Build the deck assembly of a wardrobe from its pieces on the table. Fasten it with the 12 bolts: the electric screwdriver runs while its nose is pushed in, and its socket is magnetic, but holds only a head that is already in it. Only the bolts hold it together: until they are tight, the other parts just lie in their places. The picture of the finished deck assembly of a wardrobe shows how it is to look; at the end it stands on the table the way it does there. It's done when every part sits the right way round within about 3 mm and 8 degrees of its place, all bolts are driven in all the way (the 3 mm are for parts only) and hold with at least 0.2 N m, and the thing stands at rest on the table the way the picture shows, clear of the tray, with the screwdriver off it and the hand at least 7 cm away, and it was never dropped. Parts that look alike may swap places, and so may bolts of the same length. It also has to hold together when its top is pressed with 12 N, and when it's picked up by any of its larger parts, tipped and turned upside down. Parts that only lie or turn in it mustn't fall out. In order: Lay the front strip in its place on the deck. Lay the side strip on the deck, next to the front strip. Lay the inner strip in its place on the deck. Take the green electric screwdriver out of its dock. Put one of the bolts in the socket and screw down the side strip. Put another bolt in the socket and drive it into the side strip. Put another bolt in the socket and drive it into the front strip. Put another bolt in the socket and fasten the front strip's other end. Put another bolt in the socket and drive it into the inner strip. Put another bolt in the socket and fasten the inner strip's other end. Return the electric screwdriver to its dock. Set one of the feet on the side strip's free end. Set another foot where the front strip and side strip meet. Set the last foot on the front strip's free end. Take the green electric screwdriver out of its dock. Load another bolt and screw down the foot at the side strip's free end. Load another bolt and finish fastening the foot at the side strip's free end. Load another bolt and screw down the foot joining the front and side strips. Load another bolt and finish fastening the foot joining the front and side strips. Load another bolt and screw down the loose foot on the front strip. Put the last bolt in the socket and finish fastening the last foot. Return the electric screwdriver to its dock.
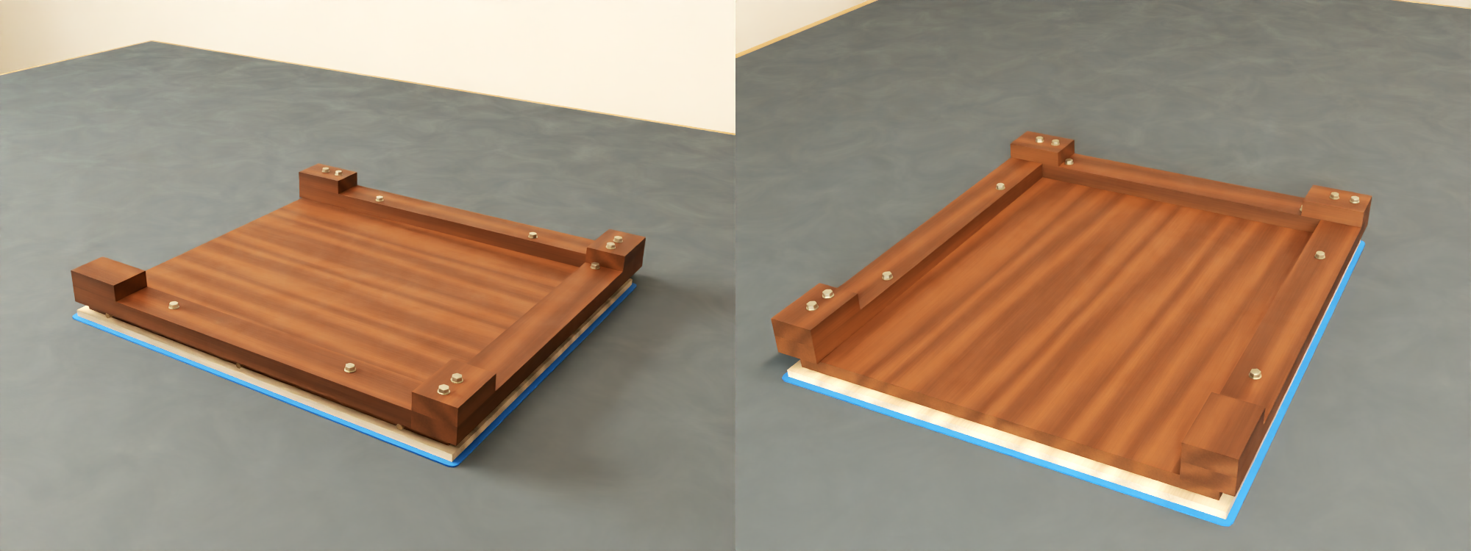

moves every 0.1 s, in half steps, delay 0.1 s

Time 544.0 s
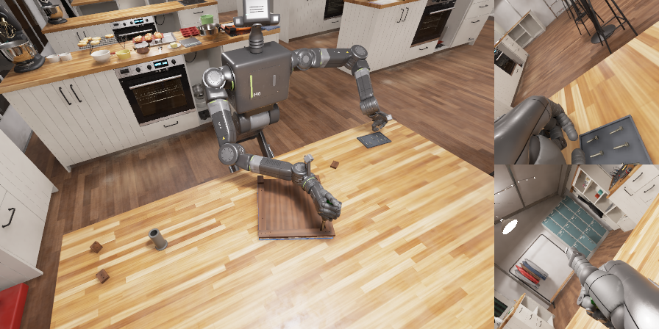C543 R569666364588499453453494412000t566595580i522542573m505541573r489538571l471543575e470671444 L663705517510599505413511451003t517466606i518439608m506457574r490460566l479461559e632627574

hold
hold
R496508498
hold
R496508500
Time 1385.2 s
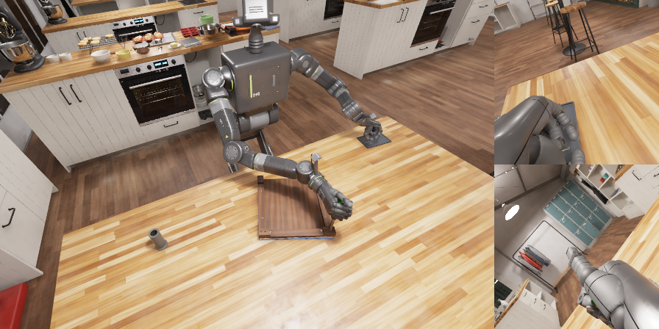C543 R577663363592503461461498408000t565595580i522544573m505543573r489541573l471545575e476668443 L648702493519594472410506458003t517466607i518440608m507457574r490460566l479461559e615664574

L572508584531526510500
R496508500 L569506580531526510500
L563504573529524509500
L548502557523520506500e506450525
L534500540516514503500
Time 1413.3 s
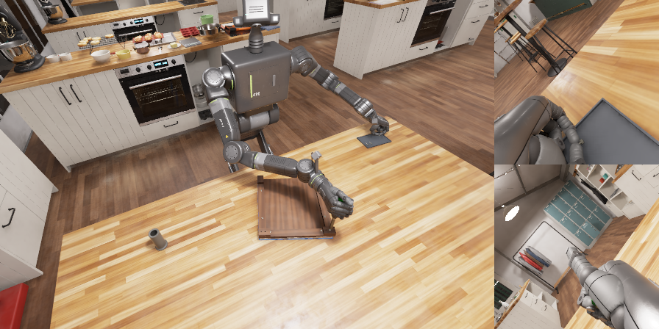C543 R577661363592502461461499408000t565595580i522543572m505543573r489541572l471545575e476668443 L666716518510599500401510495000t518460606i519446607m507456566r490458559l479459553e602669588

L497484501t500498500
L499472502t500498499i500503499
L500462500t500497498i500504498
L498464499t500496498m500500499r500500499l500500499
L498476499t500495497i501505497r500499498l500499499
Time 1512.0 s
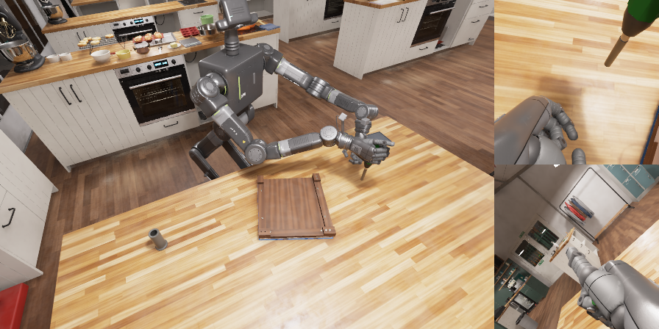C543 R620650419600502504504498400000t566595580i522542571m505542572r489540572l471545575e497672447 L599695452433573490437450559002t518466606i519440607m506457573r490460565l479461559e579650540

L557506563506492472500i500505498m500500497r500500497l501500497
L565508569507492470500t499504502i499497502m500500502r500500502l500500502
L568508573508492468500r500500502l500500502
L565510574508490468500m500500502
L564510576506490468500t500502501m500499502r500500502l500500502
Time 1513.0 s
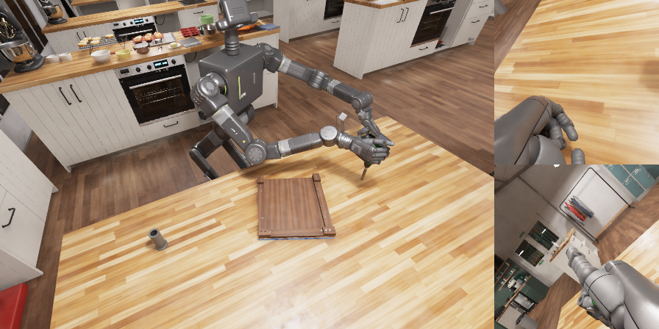C543 R621650419600502504504498400000t566595580i522542571m505542572r489540572l471545575e497672447 L633702484478597493412483545003t517466606i518440607m506457574r490460566l479461560e585651568

L562512570506490468500
L559510569505492469500
L547506555505494474500e498496532
L534504540504494482500
L519500522503496488500
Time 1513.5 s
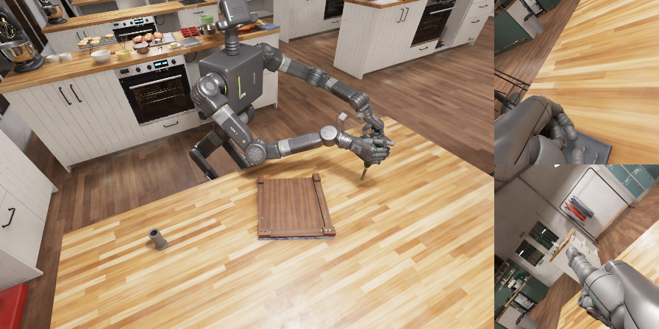C543 R621650419600502504504498400000t566595580i522542571m505542572r489540572l471545575e497672447 L648705500502600497408503538003t517466606i518440607m506457574r490460566l479461560e584652578

hold
hold
L498496499
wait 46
L497498501
L497504501500498500500
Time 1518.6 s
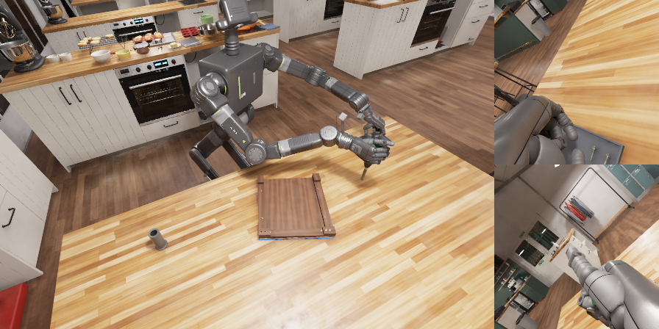C543 R621650419600502504504498400000t566595580i522542571m505542572r489540572l471545575e497672447 L650705501505600498407505537003t517466606i518440607m506457574r490460566l479461560e584651580

L497514501500496500500
L497528501500492500500
L501538503500488500500
L501538503500490500500
L499528502498492499500
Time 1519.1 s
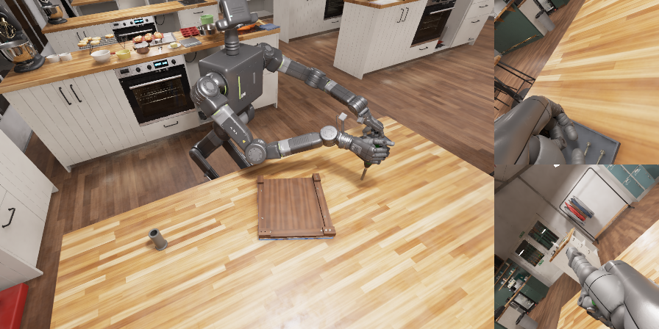C543 R621650419600502504504498400000t566595580i522542571m505542572r489540572l471545575e497672447 L650711502505600498405505532003t517466606i518440607m506457574r490460566l479461560e583653578

L497516501
L496510498
hold
hold
hold
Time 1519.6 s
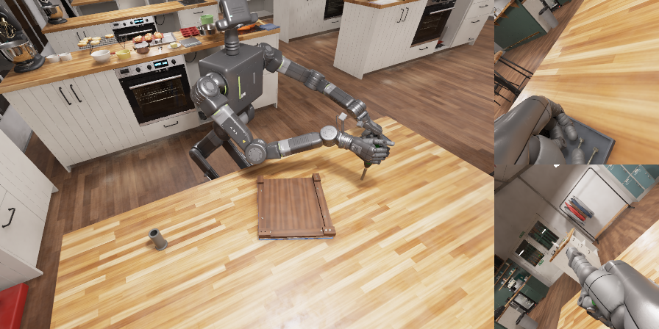C543 R621650419600502504504498400000t566595580i522542571m505542572r489540572l471545575e497672447 L650715502505600498405506530003t517466606i518440607m506457574r490460566l479461560e582656576

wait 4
L497498501
L497500501
hold
hold
L498498499
L498500499
Lt500497499i500502499m500500499r500500499l500500499
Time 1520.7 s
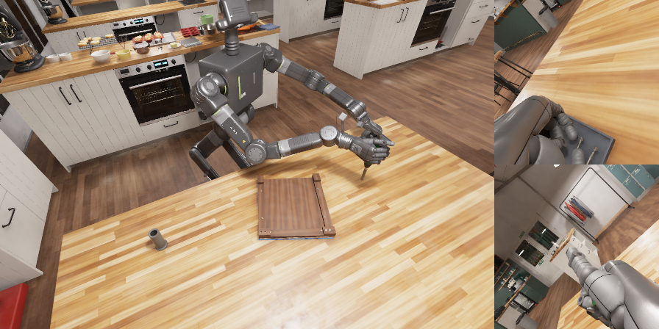C543 R621650419600502504504498400000t566595580i522542571m505542572r489540572l471545575e497672447 L650716502505600498405506530003t517466606i518440607m506457574r490460566l479461560e582656576

Lt501495498i501504498m500500497r500500497l500500497
Lt501493497i501506497
Li501505498m500500497r500500497l501500497
L498498499m500500497r500500497l501499497
Lt500498500i500502500m500500497
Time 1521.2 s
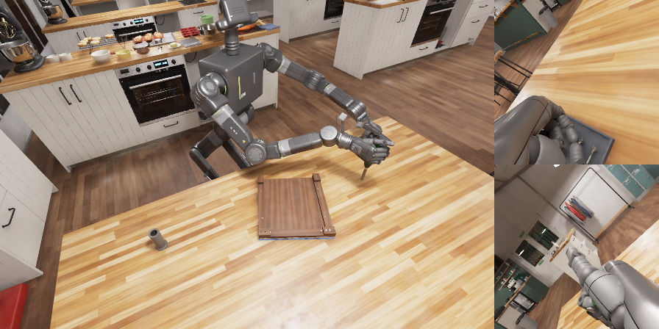C543 R621650419600502504504498400000t566595580i522542571m505542572r489540572l471545575e497672447 L650716502505600498405506530000t518459603i519445605m506457570r491460563l479461556e582656576

L498500499t500500501i500500501m500500497r500500497l500500498
Lm500500497l500500498
Li500501501m500499498r499499498l499499499
L496502500
Lt500501502i500500501
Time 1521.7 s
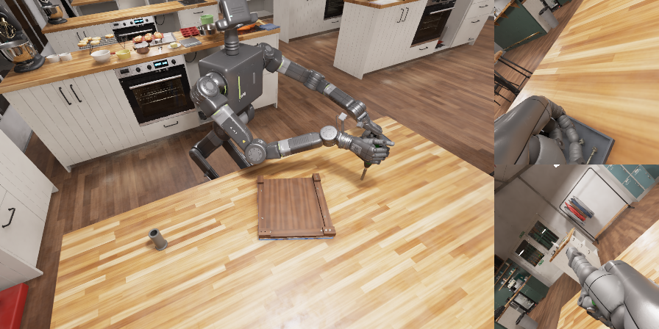C543 R620650419600502504504498400000t566595580i522542571m505542572r489540572l471545575e497672447 L650716502505600498405506530000t518459604i519446606m506456566r490460559l479460553e582656576

Lt500500501i500501500r500499499
Lr500499500
L497502501t500499501i500502499m500500501
Lt500498500i500503498
Lm500500499r500499499
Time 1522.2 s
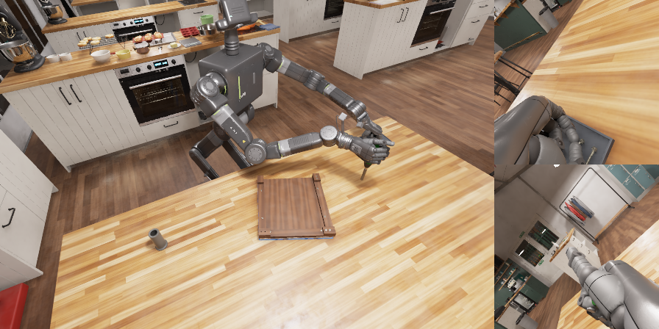C543 R620650419600502504504498400000t566595580i522542571m505542572r489540572l471545575e497672448 L650716502505600497405506530000t518459604i519445607m507456566r490458559l478459554e582656576

Lt501497500i501504498l501500499
Li501505498m500499498r500499498
Lm500499498l500499498
Lr500499498
Lt500497500
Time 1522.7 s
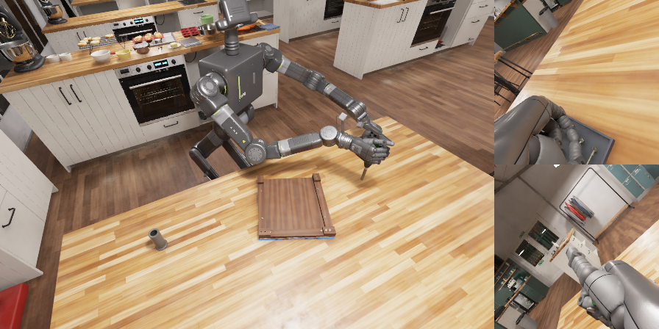C543 R620650419600502504504498400000t566595580i522542571m505542572r489540572l471545575e497672448 L650716502505600497405506530000t518457603i519446607m507455564r490457557l478459552e582656576

Li501505497m500500499
hold
hold
Le447582467
hold
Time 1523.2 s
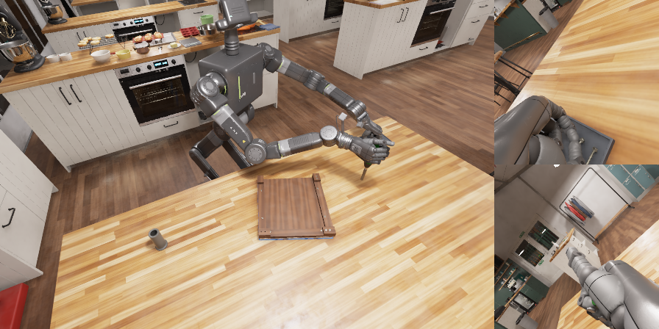C543 R620650419600502504504498400000t566595580i522542571m505542572r489540572l471545575e497672448 L651716502505600497405506530000t518457604i519446607m507455563r490457556l478458551e582656576

Lt501496499i501505498
L497500512l500500499
L498496499500500500500
hold
Lt500496498i500506497
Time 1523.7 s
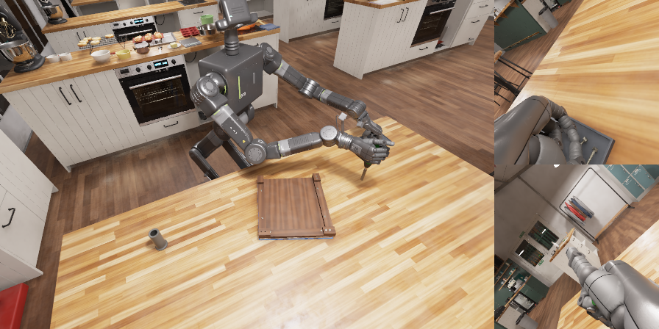C543 R620650419600502504504498400000t566595580i522542571m505542572r489540572l471545575e497672447 L650716502505600497405506530000t518457605i520447607m507455563r490457556l478458551e576666572

hold
hold
hold
hold
Lt501495498
